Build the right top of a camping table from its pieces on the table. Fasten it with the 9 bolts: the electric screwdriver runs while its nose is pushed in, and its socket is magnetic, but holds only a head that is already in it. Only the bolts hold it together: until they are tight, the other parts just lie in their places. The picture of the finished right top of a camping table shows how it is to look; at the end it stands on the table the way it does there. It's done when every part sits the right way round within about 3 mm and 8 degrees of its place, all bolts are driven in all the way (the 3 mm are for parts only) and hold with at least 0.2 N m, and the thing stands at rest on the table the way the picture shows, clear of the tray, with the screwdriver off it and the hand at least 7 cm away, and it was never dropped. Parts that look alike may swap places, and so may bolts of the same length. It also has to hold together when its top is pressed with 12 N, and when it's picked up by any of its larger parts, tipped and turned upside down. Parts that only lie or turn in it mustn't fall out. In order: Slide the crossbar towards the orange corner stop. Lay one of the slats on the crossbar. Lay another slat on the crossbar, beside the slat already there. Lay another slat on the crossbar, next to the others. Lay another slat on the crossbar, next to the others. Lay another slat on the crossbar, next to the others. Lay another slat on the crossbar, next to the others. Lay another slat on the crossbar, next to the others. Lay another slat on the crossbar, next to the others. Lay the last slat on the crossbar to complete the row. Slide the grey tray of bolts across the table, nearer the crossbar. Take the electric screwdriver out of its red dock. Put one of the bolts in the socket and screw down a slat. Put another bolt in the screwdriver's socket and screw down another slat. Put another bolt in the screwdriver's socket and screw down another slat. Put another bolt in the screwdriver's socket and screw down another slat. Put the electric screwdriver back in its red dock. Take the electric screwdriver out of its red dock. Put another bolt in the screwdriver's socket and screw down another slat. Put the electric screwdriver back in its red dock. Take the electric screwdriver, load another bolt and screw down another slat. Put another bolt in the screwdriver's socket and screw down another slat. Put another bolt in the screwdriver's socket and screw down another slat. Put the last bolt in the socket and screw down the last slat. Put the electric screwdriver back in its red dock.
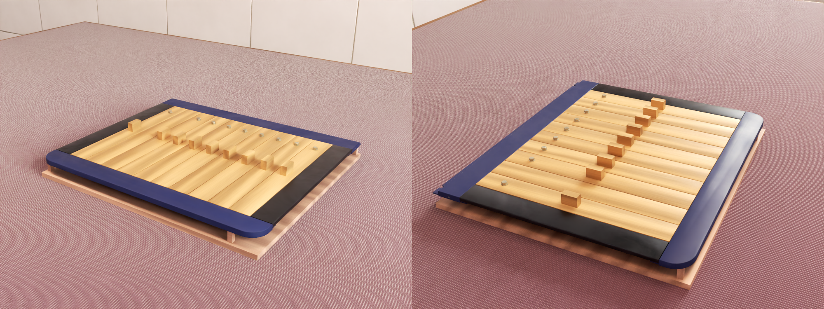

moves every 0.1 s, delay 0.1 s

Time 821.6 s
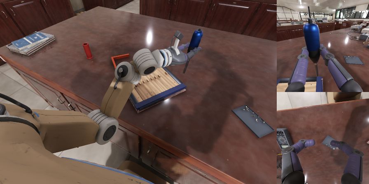C550 R625576274498600500421499561039t500472630i500527631e617502221 L557572359591509541542496409024t500495651i500455656e467602295 E528550

L502501492t500445452
L500500496500501500500t500446453
L499499499500501500500t500445452
L498498500t500446453
Lt500445452
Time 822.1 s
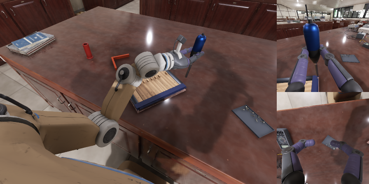C550 R625576274498600500421499561039t500472630i500527631e617502221 L558574357592510539539496408023t500495651i500455656e467602294 E528550

hold
hold
Lt500446453 B500500501
Lt500445452 B500500511
Lt500446453 B501501528
Lt500445452 B501501545
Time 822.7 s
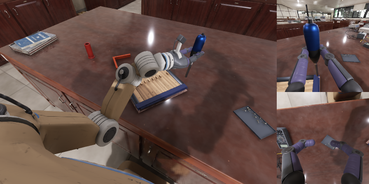C550 R625576274498600500421499561039t500472630i500527631e617502220 L558573357592510539539496408023t500495651i500455656e467602295 E528550

Lt500446453 B501501554
L498498499t500445452 B501501555
Lt500446453 B501501546
Lt500445452 B501500532
Lt500446453
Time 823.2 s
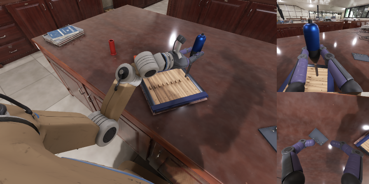C550 R625576274498600499421499561039t500472630i500527631e617502219 L558574356592510539539496408023t500495651i500455656e467602295 E528550

Lt500445452
Lt500446453
Lt500445452
Lt500446453
Lt500445452
Lt500446453
Lt500445452
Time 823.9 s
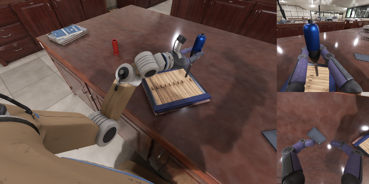C550 R625576274498600500421499561039t500472630i500527631e617502221 L558574356592510539539496408023t500495651i500455656e467602294 E528550

Lt500446453
Lt500445452
Lt500446453
Lt500445452
Lt500446453 E494500
Lt500445452 E473500
Lt500446453 E441500
Lt500445452 E406500
Lt500446453 E379500
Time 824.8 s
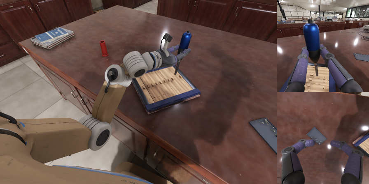C550 R615576297498600499411499545039t500472630i500527631e617502243 L533574365583510555556496417023t500495651i500455656e456602287 E517550

Lt500445452 E362500
Lt500446453 E360500
Lt500445452 E373500
Lt500446453 E401500
Lt500445452 E438500
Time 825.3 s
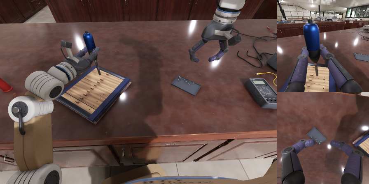C550 R554576354499600498401499484039t500472630i500527631e588502312 L449574361534510593594496466023t500495651i500455656e432602252 E481550

Lt500446453
Lt500445452
Lt500446453
Lt500445452
Lt500446453
Lt500445452
Lt500446453
Lt500445452
Lt500446453
R500499499500499500500 Lt500445452
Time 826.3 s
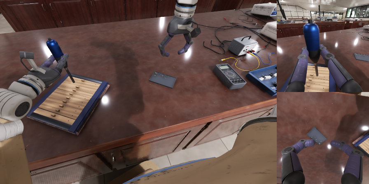C550 R535576361499600498405499469039t500472630i500527631e575502325 L429574351519510598598496481023t500495651i500455656e429602241 E472550

R499500500500496500500 Lt500446453
R498503502500492501500t500506500i500495500e493498500 Lt500445452
R497508506499484501500 Lt500446453
R496512509499476502500t500505500i500495500 Lt500445452
R495516513499469502500i500495500 Lt500446453
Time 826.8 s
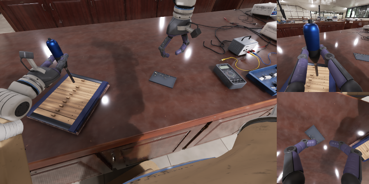C550 R534579364498600496414497449029t500478630i500523631e572502326 L429573351519510598598496481023t500495651i500455656e429602241 E472550

R495519516499464503500t500502500i500495500 Lt500445452
R496521516500462503500t500502500 Lt500446453
R497523517501459503500t500501500i500499500 Lt500445452
R498525517501457503500t500502499i500495498e484522513 Lt500446453
R498526517501455504500t500505497i500490495e484527514 Lt500445452
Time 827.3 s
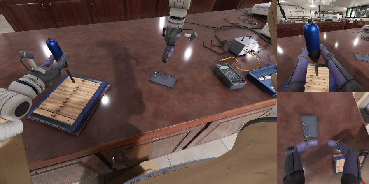C550 R532592373497600493469493405021t500480630i500518630e564510331 L429573351519510598598496481023t500495651i500455656e430602241 E472550

R501527516502456504500t500507496i500488494e486528512 Lt500446453
R503527516503457503500t500500501i500504502e487527510 Lt500445452
R505527515504458502500e486528509 Lt500446453
R505526514504458502500e486527508 Lt500445452
R506527513504457502500e486529507 Lt500446453
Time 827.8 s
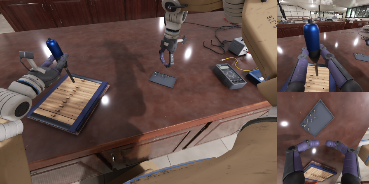C550 R533605381497600494537495407017t500482630i500516630e559520335 L429573351519510598598496481023t500495651i500455656e430602241 E472550

R507526512504456501500e485529505 Lt500445452
R510529511504455500500e487530504 Lt500446453
R511529510504454500500e488530502 Lt500445452
R510527509504457500500 Lt500446453
R509524506504464500500e492523500 Lt500445452
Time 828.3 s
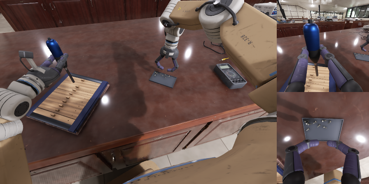C550 R538620388499600497593500463020t500482630i500518631e553535337 L429573351519510598598496481023t500495651i500455656e430603241 E472550

R508524503503472499500 Lt500446453e499499501
R506521502502479499500 Lt501445452
R503519500502487499500 Lt501446453
R501513500502493500500 Lt501445452
R501509498 Lt501446453
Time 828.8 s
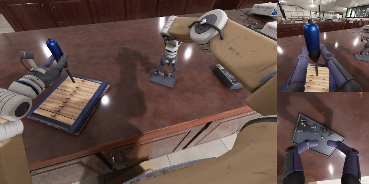C550 R541634391501600501600499503020t500482630i500518631e551545337 L429574351519510598598496481023t500495651i500455656e430602241 E472550

R501504497 Lt501445452
Lt501446453
Lt501445452
Lt501446453
R500498497500500500500 Lt501445452
Lt501446453
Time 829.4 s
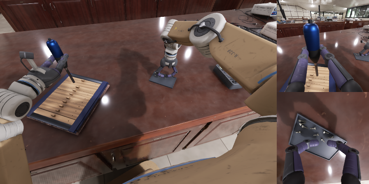C550 R542635391501600501600499503020t500482630i500518631e552546337 L429574351519510598598496481023t500495651i500455656e430602241 E472550

Lt501445452
Lt501446453
Lt501445452
Lt501446453
Lt501445452
Lt501446453
Lt501445452
Lt501446453
Lt501445452
Lt501446453
Lt501445452
Lt501446453
Lt501445452
Lt501446453
Lt501445452
Lt501446453
Lt501445452
Lt501446453
Lt501445452
Lt501446453
Lt501445452
Lt501446453
Lt501445452
Lt501446453
Lt501445452
Lt501446453
R501498496500501500500 Lt501445452
R501499494500502500500 Lt501446453
R501500494500503500500e500505500 Lt501445452
R501501495 Lt501446453
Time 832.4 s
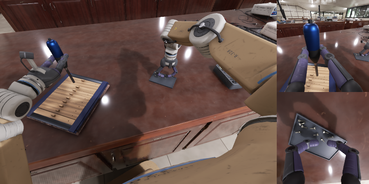C550 R542635390501600501600499501020t500482630i500518631e552547338 L429574351519510598598496481023t500495651i500455656e430603241 E472550

R501502496e496508499 Lt501445452
R500501497 Lt501446453
R500501497 Lt501445452
R500501496 Lt501446453
Lt501445452
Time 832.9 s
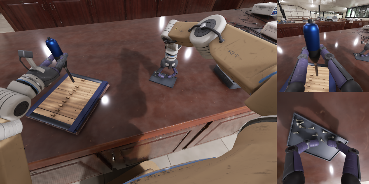C550 R542636390501600501600499500020t500482630i500518631e552548337 L429573351519510598598496481023t500495651i500455656e429602241 E472550

R500500497 Lt501446453
R500500497 Lt501445452
R500498497 Lt501446453
Lt501445452
Rt500499501 Lt501446453
Lt501445452
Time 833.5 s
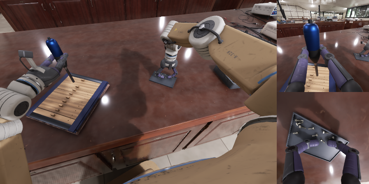C550 R542637390501600501600499500020t500481630i500518630e552548337 L429573351519510598598496481023t500495651i500455656e429602241 E472550

Lt501446453
Lt501445452
Lt501446453
Rt500499500 Lt501445452
Lt501446453
Lt501445452
Lt501446453
R499497497 Lt501445452
R499497498 Lt501446453
Lt501445452
Lt501446453
R500498496501501500500 Lt501445452
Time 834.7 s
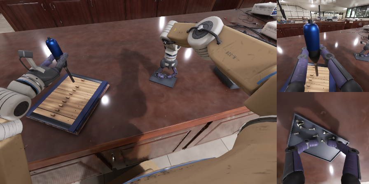C550 R541637390501600501600499500021t500481630i500518631e551548337 L429573351519510598598496481023t500495651i500455656e429602241 E472550

Lt501446453
Lt501445452
Lt501446453
R500498497 Lt501445452
R501499497 Lt501446453
R501502497 Lt501445452
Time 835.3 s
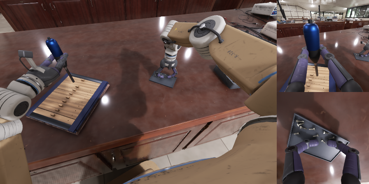C550 R541637390501600501600499499021t500481630i500518631e552548337 L429573351519510598598496481023t500495651i500455656e429602241 E472550

R501505497t500502499i500498499 Lt501446453i499572482
R500506496t500505498i500493497 Lt501445452i499572482
R500506496t500508497i500488495 Lt501446453i499572482
Rt500508497i500487494 Lt501445452i499572482
Rt500505499i500491497 Lt501446453i499572482
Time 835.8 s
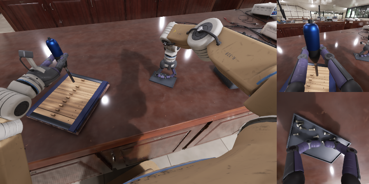C550 R541638391501600502600499500005t500488625i500509625e551549337 L429573351519510598598496481023t500495651i500455656e430602242 E472550

R502503496t500501502i500498501 Lt501445452i499572482
R502504496t500500504i500501503 Lt501446453i499572482
R502505496t500499504i500502503 Lt501445452i499572482
Rt500498504i500503504 Lt501446453i499572482
R502506496i500504504 Lt501445452i499572482
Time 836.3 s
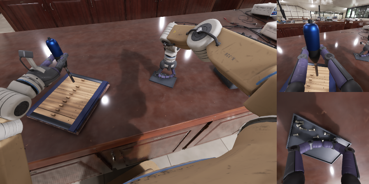C550 R541638391500600502600500499000t500491624i500506625e551550338 L429573351519510598598496481023t500495651i500455656e430602242 E472550

Rt500498502i500502502 Lt501446453i499572482
Rt500500501i500500501 Lt501445452i499572482
Rt500501500i500499500 Lt501446453i499572482
Lt501445452i499572482
R502506496t500498505i500502505 Lt501446453i499572482
Rt500501503i500497502 Lt501445452i499572482
Rt500505502i500492499 Lt501446453i499572482
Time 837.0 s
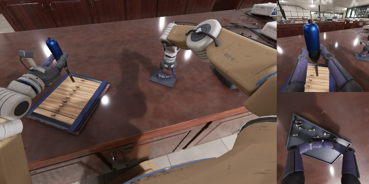C550 R541638391501600502600499499000t500491624i500506624e550550338 L429573352519510598598496481023t500495651i500455656e430602242 E472550

Lt501445452i499572482
Lt501446453i499572482
Rt500505500i500491497 Lt501445452i499572482
R503506496 Lt501446453i499572482
Lt501445452i499572482
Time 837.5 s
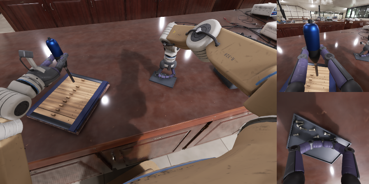C550 R541638391501600502600499499000t500491625i500506625e550550338 L429573352519510598598496481023t500495651i500455656e430602242 E472550

Lt501446453i499572482
Lt501445452i499572482
R502506496 Lt501446453i499572482
Lt501445452i499572482
Lt501446453i499572482
Lt501445452i499572482
Lt501446453i499572482
Lt501445452i499572482
Rt500510496i500484491 Lt501446453i499572482
R502504496t500511495i500482489 Lt501445452i499572482
Rt500512495i500481489 Lt501446453i499572482
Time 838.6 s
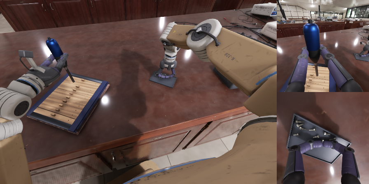C550 R541638391501600502600499499000t500492625i500506626e551550338 L429573352519510598598496481023t500495651i500455656e430602242 E472550

R502503496i500481488 Lt501445452i499572482
R502502496t500512494 Lt501446453i499572482
R502501496 Lt501445452i499572482
Lt501446453i499572482
R502501496i500481486 Lt501445452i499572482
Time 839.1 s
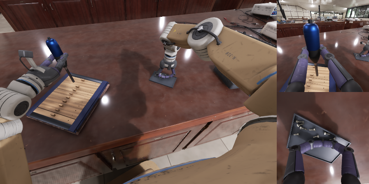C550 R541638391501600502600499500000t500492626i500506627e551549337 L429573351519510598598496481023t500495651i500455656e430602242 E472550

Lt501446453i499572482
Lt501445452i499572482
R502500496 Lt501446453i499572482
Lt501445452i499572482
Lt501446453i499572482
Lt501445452i499572482
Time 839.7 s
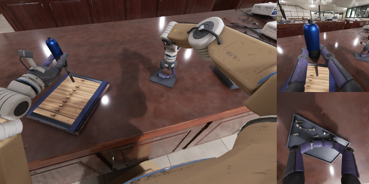C550 R541638391501600502600499500000t500492627i500506627e551549337 L429573351519510598598496481023t500495651i500455656e430602241 E472550

Lt501446453i499572482
Lt501445452i499572482
R501499496 Lt501446453i499572482
Lt501445452i499572482
Lt501446453i499572482
Ri500480485 Lt501445452i499572482
R501499496 Lt501446453i499572482
Lt501445452i499572482
Lt501446453i499572482
R501498496t500512492 Lt501445452i499572482
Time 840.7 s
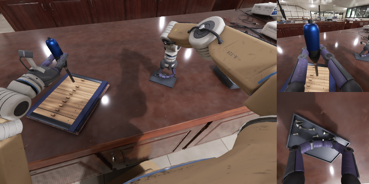C550 R541637391501600502600499500000t500492627i500506628e552548337 L429573351519510598598496481023t500495651i500455656e430602241 E472550

Lt501446453i499572482
Lt501445452i499572482
Rt500509494i500484488 Lt501446453i499572482
Rt500507496i500487491 Lt501445452i499572482
R500498497t500505498i500490494 Lt501446453i499572482
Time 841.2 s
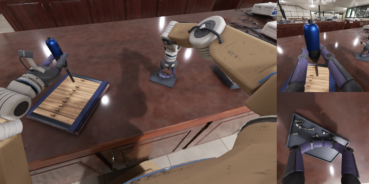C550 R542637390501600501600499499000t500492627i500506628e552548337 L429573351519510598598496481023t500495651i500455656e429602241 E472550

Rt500502499i500494496 Lt501445452i499572482
R500498497t500500501i500497498 Lt501446453i499572482
Rt500499501i500500499 Lt501445452i499572482
R500497497 Lt501446453i499572482
R500496497t500502500i500497499 Lt501445452i499572482
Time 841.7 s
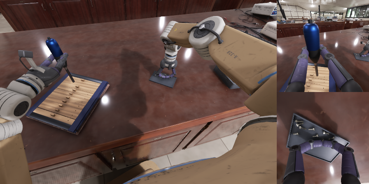C550 R542637390501600501600499499000t500491628i500506628e552548337 L429573351519510598598496481023t500495651i500455656e429602241 E472550

R500495497i500496499 Lt501446453i499572482
R500494496t500504499i500495499 Lt501445452i499572482
R500493496t500505497i500494497 Lt501446453i499572482
R501492497t500506497i500493496 Lt501445452i499572482
R501492497t500506496i500492495 Lt501446453i499572482
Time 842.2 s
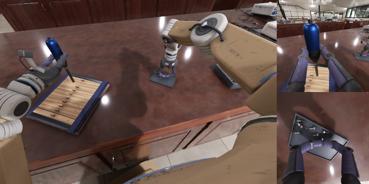C550 R541635390501600501600499500000t500492629i500506629e552546338 L429573351519510598598496481023t500495651i500455656e429602241 E472550

R500493497t500507496i500491495 Lt501445452i499572482
R500495496 Lt501446453i499572482
Rt500508495i500490494 Lt501445452i499572482
Ri500489493 Lt501446453i499572482
Rt500508494i500488493 Lt501445452i499572482
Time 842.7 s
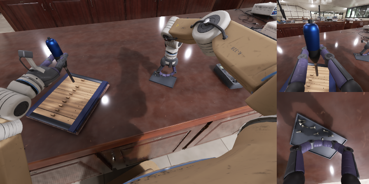C550 R542634390501600501600499499000t500492630i500506629e553545338 L429573351519510598598496481023t500495651i500455656e429602241 E472550

Rt500509493i500487492 Lt501446453i499572482
Lt501445452i499572482
Rt500510493i500486491 Lt501446453i499572482
Rt500510492 Lt501445452i499572482
Rt500511492i500485490 Lt501446453i499572482
Rt500511491i500484489 Lt501445452i499572482
Rt500512491 Lt501446453i499572482
Ri500483488 Lt501445452i499572482
Rt500513490 Lt501446453i499572482
Ri500482487 Lt501445452i499572482
Rt500513489i500481487 Lt501446453i499572482
Rt500514489i500481486 Lt501445452i499572482
Rt500514488i500480485 Lt501446453i499572482
Rt500515488 Lt501445452i499572482
Rt500515487i500479484 Lt501446453i499572482
Rt500516487i500478484 Lt501445452i499572482
Ri500478483 Lt501446453i499572482
Rt500516486 Lt501445452i499572482
Lt501446453i499572482
Lt501445452i499572482
Lt501446453i499572482
Lt501445452i499572482
Lt501446453i499572482
Lt501445452i499572482
Lt501446453i499572482
Lt501445452i499572482
Lt501446453i499572482
R500499497 Lt501445452i499572482
R500501497 Lt501446453i499572482
R500503497 Lt501445452i499572482
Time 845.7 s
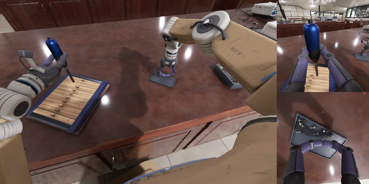C550 R541634390501600501600499499000t500492630i500506629e553545338 L429573351519510598598496481023t500495651i500455656e429602241 E472550

R500503497 Lt501446453i499572482
R500503498 Lt501445452i499572482
Lt501446453i499572482
R500499497 Lt501445452i499572482
Rt500517485 Lt501446453i499572482
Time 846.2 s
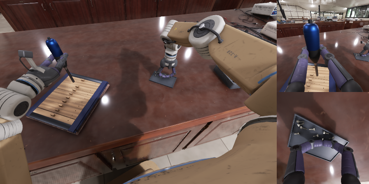C550 R541636391501600501600499500000t500492630i500506629e551548337 L429573351519510598598496481023t500495651i500455656e429602241 E472550

Lt501445452i499572482
Lt501446453i499572482
Rt500511492i500486491 Lt501445452i499572482
Rt500502499i500497499 Lt501446453i499572482
Rt500498500i500501500 Lt501445452i499572482
Rt500496500i500504500 Lt501446453i499572482
Rt500492500i500509500 Lt501445452i499572482
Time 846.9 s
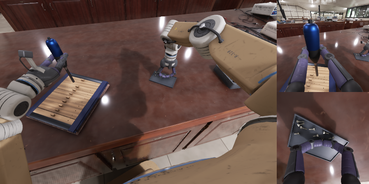C550 R542636391501600501600499499000t500491630i500506629e552548337 L429573351519510598598496481023t500495651i500455656e429602241 E472550

Rt500491500i500511501 Lt501446453i499572482
Lt501445452i499572482
Lt501446453i499572482
Lt501445452i499572482
Lt501446453i499572482
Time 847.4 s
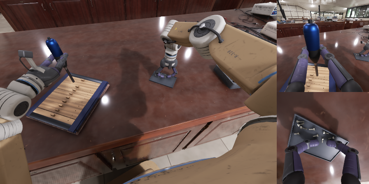C550 R542636391501600501600499499019t500481630i500517630e552548337 L429573351519510598598496481023t500495651i500455656e429602241 E472550

R500497497 Lt501445452i499572482
R501496497 Lt501446453i499572482
R501494496 Lt501445452i499572482
R500493496 Lt501446453i499572482
R500493497 Lt501445452i499572482
R500493497 Lt501446453i499572482
